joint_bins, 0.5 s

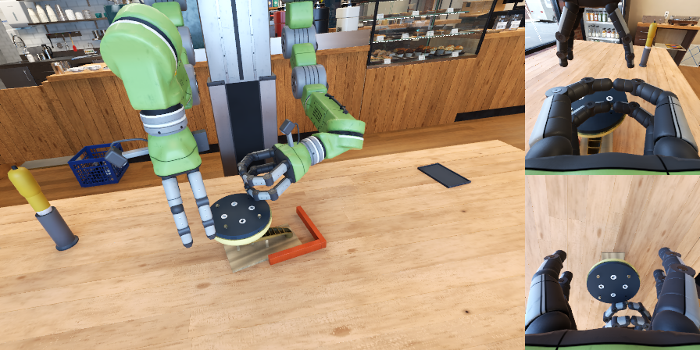R joints -5 31 21 64 68 -157 -122, 613 -150 165, 0 0 -100, -97 -26 0, 126, tips 18 -74 146, 18 74 147, -18 74 147, -18 -74 147. L joints -2 -10 51 46 105 -87 26, 554 -55 159, 24 -95 -20, -97 -25 0, 0, tips 18 8 130, 18 -8 129, -18 -9 130, -18 9 130. Torso joints 706. Base. Camera 971 -53 437, -84 8 -53, 14 99 -7

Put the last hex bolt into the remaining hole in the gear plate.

128 128 128 128 128 128 128 255 128 128 128 128 128 128 128 128 128 128 128 128 128 130 126 127 129 129 124 1 128 128 128 128 128 128 128 128 128 128 128 128 128 128 128 128
